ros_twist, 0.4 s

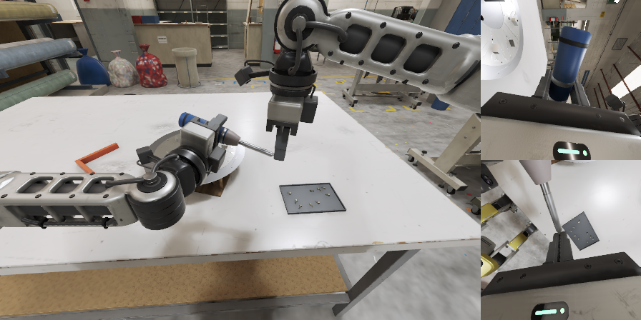R 424 -106 174, 0 0 -100, 92 -38 0, 2. L 494 13 196, 93 -37 -1, -8 -23 97, 34. Base. Head -4 38. Camera 126 -6 394, 78 -6 -62, -7 -100 0

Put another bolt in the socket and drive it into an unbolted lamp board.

right_twist: {linear: {x: 0.004, y: 0.006, z: 0.002}, angular: {x: 0.00, y: 0.00, z: 0.00}}
right_gripper: {position: 0.000}
left_twist: {linear: {x: -0.001, y: -0.001, z: 0.000}, angular: {x: 0.00, y: 0.00, z: 0.00}}
left_gripper: {position: 0.000}
cmd_vel: {linear: {x: 0.000, y: 0.000}, angular: {z: 0.000}}
head: {pan: 0.00, tilt: 0.00}
